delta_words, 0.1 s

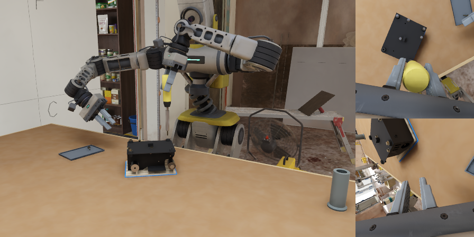R -267 302 1167, 72 64 -28, -63 76 14, 20. L -43 143 1069, -33 94 -11, -34 0 94, 34. Base. Camera 418, 0 23 97, 100 0 0

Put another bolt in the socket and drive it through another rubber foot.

R left 13 down 5 away 3 tipaway 16 cw 13 tipleft 2 L right 2 down 8 near 2 tipaway 0 close 10 B500500500
